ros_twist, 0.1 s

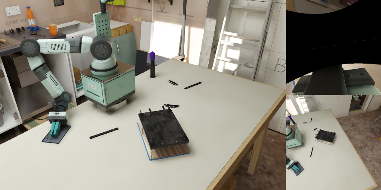R 16 -422 22, 58 -71 -40, 77 63 0, 6. Camera 1074 -875 838, -59 64 -50, 75 66 -3

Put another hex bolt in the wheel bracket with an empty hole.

twist: {linear: {x: 0.000, y: 0.000, z: 0.025}, angular: {x: 0.00, y: 0.00, z: 0.00}}
gripper: {position: 0.000}
